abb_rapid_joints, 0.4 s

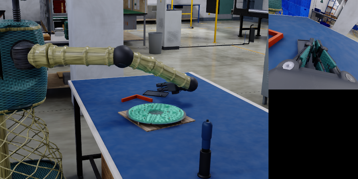R joints 95 31 48 51 9 -98 59, 861 -218 51, -46 85 -26, 88 47 0, 6. Torso joints 511. Base. Camera -30 -2162 646, 33 90 -27, 94 -35 0
MoveAbsJ [94.8,30.8,47.7,50.9,9.2,-98.0,59.3], vmax, fine, tool0;
g_MoveTo 6.1;
Set_torso [510.9];
Set_base [0.0,0.0,0.0];

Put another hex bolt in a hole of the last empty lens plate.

MoveAbsJ [95.6,31.0,47.6,51.4,9.4,-98.0,59.8], vmax, fine, tool0;
g_MoveTo 4.6;
Set_base [0.0,0.1,0.0];
